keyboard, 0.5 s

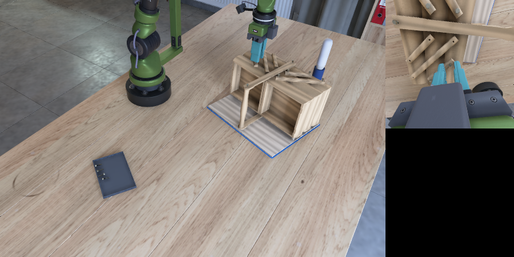R 214 568 938, 0 100 0, -58 0 -82, 20. Camera 1533, 0 69 72, 100 -1 0

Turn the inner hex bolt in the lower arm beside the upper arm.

> f9 s2 q35
